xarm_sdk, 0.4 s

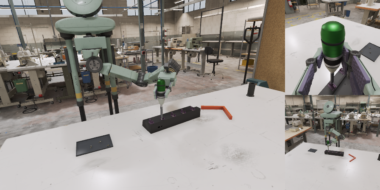R 794 205 185, 67 -67 -32, -71 -70 1, 37. Base. Camera 1391 -131 429, -87 36 -34, 40 92 -6
arm.set_servo_cartesian([793.7, 205.1, 185.1, 179.0, -71.5, -44.3])
arm.set_gripper_position(259)
base.move(0.0, 0.0, 0.0)

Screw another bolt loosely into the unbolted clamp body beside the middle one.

arm.set_servo_cartesian([796.4, 205.5, 185.5, 178.6, -71.6, -43.9])
arm.set_gripper_position(143)
base.move(0.2, 0.1, 0.0)
